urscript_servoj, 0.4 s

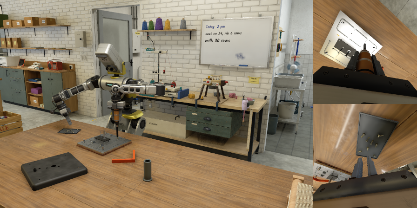R joints 58 44 -61 99 90 -90 -92, 417 -148 73, -18 35 -92, -65 -74 -16, 14. L joints 99 69 -93 120 96 -94 72, 370 283 171, 0 0 -100, -36 93 0, 36. Torso joints 347. Base. Camera 1592 1381 666, -82 -52 -24, -54 84 0
servoj([1.0108, 0.7737, -1.0605, 1.7252, 1.5788, -1.5767, -1.6074]) # right
rq_move(222) # right
servoj([1.7327, 1.2060, -1.6189, 2.0906, 1.6719, -1.6349, 1.2540]) # left
rq_move(172) # left
set_torso([0.347])
set_base([0.000, 0.000, 0.0000])

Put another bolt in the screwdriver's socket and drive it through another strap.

servoj([1.0247, 0.7946, -1.0807, 1.7695, 1.5199, -1.6018, -1.8624]) # right
servoj([1.7347, 1.2065, -1.6172, 2.0915, 1.6740, -1.6371, 1.2548]) # left
rq_move(255) # left
set_base([0.000, 0.000, -0.0002])
